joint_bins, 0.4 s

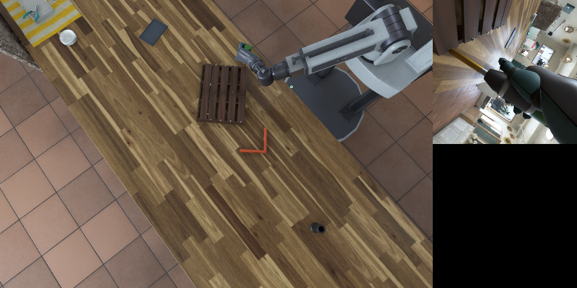R joints 23 72 43 -77 -73 18, 437 -400 162, -73 -63 -28, 67 -73 -11, 0, tips 65 96 78, 21 43 87, 5 34 82, -11 34 77, -28 41 73. Torso joints 663. Base. Camera 1005 122 1434, -11 -17 -98, -79 61 -2

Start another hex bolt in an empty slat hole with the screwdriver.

127 130 127 129 126 126 0 128 128 128 128 128 128 128 128 128 128 128 128 128 128 128 128 128 128 128
